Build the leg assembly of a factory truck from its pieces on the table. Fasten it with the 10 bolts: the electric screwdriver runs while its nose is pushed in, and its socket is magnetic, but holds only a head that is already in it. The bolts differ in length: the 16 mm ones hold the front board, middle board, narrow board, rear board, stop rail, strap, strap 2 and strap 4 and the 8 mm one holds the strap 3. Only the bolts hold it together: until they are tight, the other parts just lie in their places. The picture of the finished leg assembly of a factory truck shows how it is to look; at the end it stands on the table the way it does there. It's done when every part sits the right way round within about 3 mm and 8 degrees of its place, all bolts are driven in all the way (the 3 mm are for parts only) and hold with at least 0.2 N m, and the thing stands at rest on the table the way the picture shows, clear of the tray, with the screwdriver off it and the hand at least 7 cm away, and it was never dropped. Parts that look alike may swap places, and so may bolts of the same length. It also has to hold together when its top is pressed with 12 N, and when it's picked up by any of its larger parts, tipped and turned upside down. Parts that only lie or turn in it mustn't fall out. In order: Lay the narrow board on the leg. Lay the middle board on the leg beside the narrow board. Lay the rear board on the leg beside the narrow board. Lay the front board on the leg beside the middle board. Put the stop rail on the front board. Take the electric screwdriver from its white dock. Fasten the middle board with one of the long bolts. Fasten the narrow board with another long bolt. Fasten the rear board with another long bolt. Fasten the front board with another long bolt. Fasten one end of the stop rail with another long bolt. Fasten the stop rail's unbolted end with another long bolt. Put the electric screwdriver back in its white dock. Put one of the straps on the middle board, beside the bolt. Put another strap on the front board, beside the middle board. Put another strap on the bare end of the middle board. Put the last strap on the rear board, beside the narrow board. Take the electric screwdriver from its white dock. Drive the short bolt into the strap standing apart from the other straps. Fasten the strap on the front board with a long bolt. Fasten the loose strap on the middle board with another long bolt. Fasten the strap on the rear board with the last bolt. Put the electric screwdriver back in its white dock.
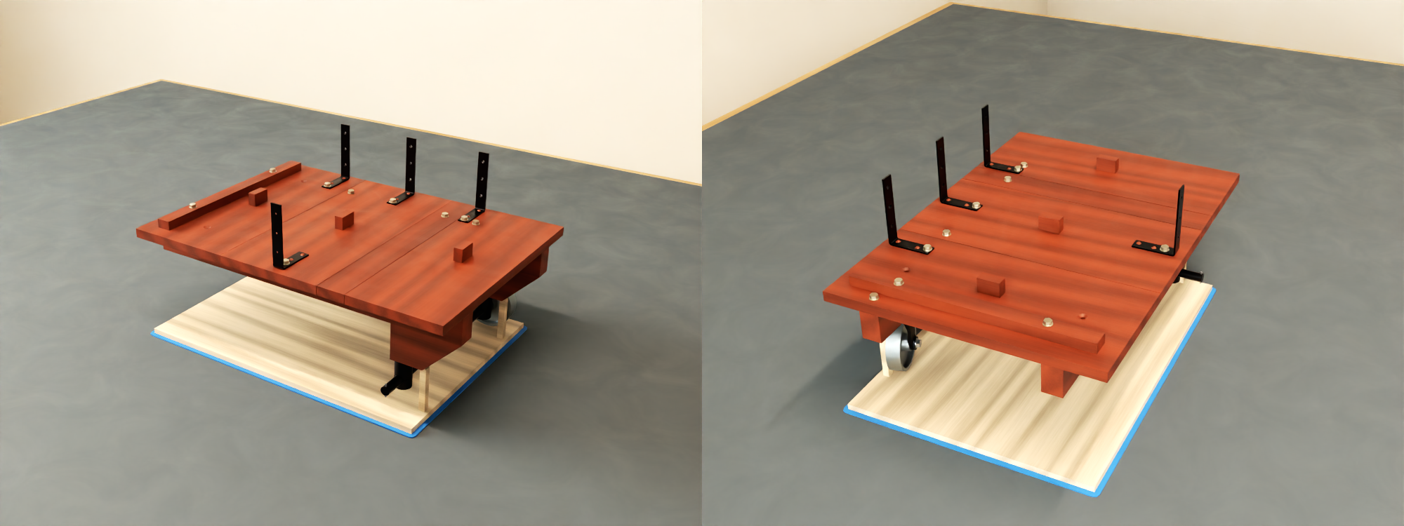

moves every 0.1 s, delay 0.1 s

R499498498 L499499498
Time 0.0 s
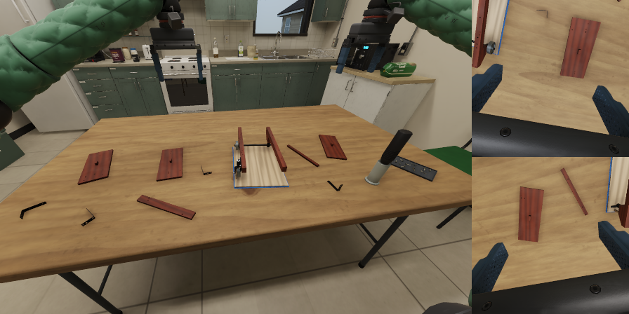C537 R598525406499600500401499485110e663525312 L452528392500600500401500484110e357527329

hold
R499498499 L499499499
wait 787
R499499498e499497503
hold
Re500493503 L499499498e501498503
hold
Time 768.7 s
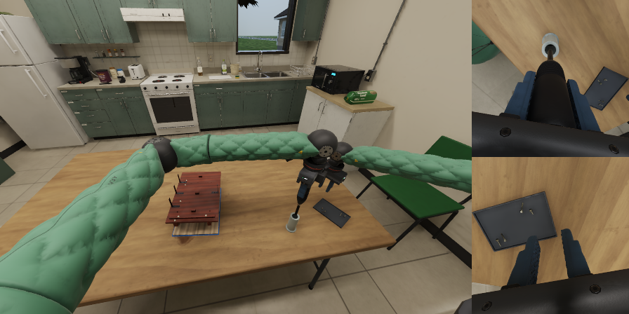C537 R606657385499600500440500580027e678564287 L559617354499600500566501576036e433573354

R508533488500492500500 L488466503
R503524494500495500500 L476464508
R500516497500498500503 L464467513e471477501
R499507499 L455473516e461469500
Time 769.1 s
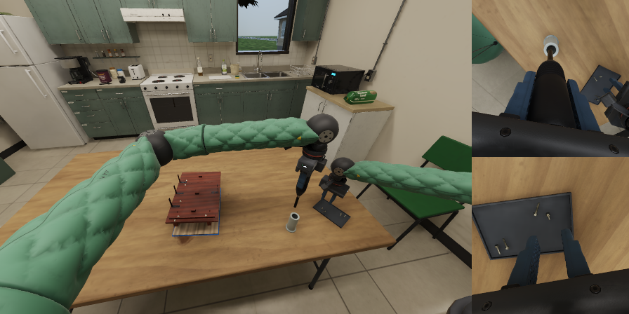C537 R609670381500600500432500574027e677567287 L552605357499600500566501575036e424565354

Re498501507 L451478517
R500498498501500500496 L450483517
L450485517
L449490517
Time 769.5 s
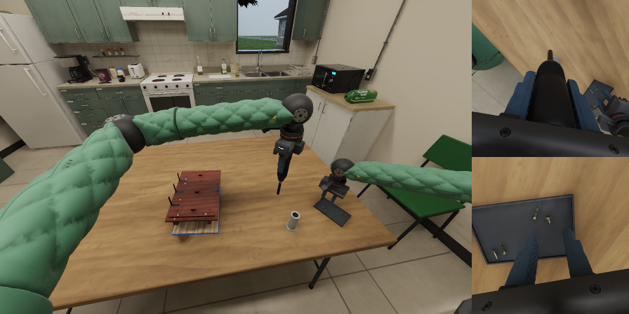C537 R609669381500600500432500574027e678564286 L533595364499600500566501575036e406556352

R499498499 L448491518
L449492518
L450492518
L450492518
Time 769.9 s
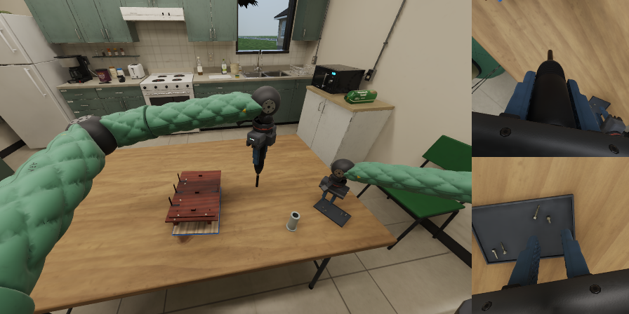C537 R610669381500600500432500574026e678564287 L512593372499600500566501576036e387555347

L449493518
L453493516
L458493514
L470494509
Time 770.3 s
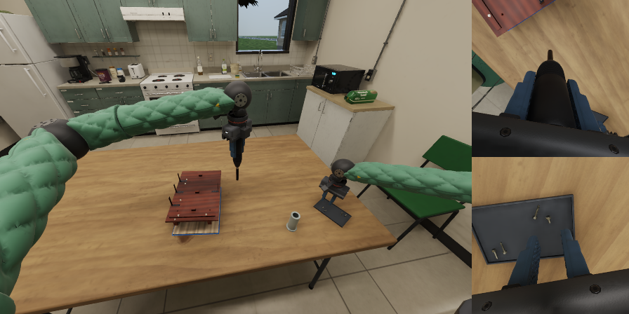C537 R610669381500600500432500574026e679564286 L492591380499600500566501575036e372555341

L480495506
R500499499 L490496502
hold
hold
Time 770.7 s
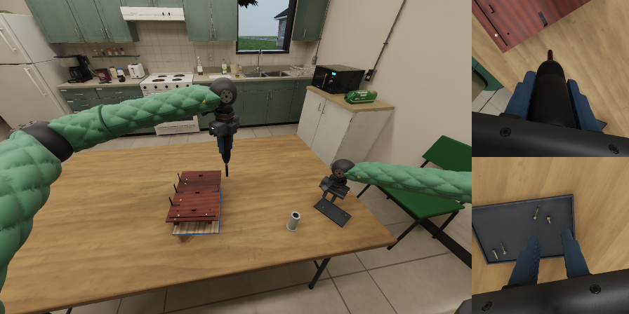C537 R610669381500600500432500574026e679564286 L485590383499600500566501575036e369555339

hold
hold
hold
hold
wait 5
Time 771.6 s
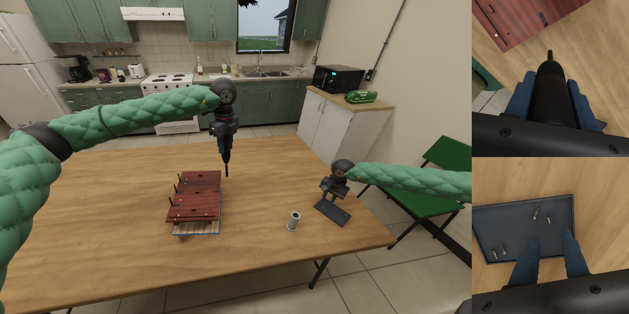C537 R610669381500600500432500574026e679564286 L485590383499600500566501575036e368555339

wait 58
R499499499500500500483
R499504499500499500500
R499511499
R499516498500498500500
R499518498500498500500
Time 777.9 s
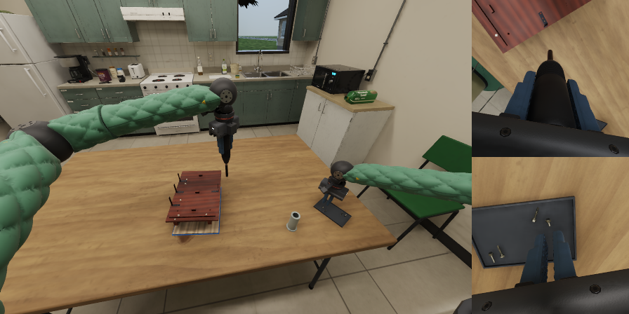C537 R610674381500600500431500572009e678566288 L485590383499600500566501575036e368555339

R499514498
R499509499
R499503499
hold
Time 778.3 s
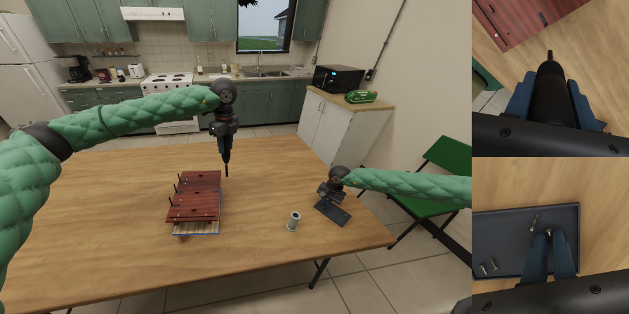C537 R610679381499600500430500572009e677567289 L485590383499600500566501575036e368555339

hold
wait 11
R499498500
hold
hold
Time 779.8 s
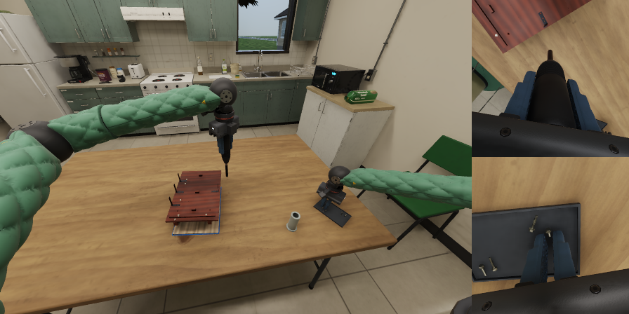C537 R610679381500600500430500572009e677567290 L485590383499600500566501575036e368555339

R499498499500500500491
hold
hold
R500498499
hold
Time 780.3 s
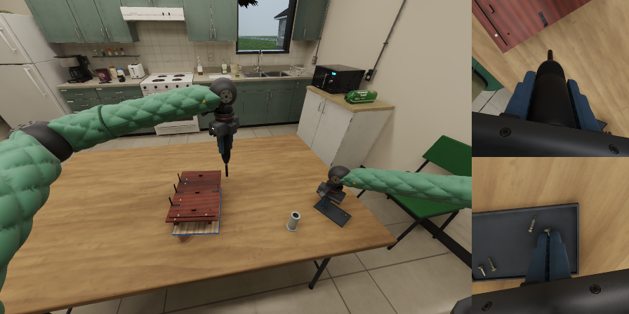C537 R609679381499600500430500572001e677567290 L485590383499600500566501575036e368555339

hold
hold
hold
hold
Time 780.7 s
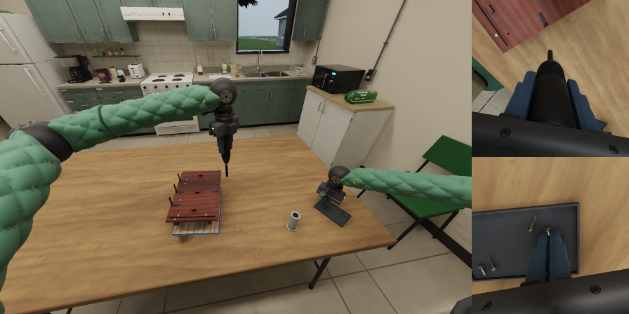C537 R610679381499600500430500572002e677567290 L485590383499600500566501575036e368555339

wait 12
R499494499 L503497499
R499488499 L509497500
R497480499499500501500 L518497501
R494473498497500503500 L529496502
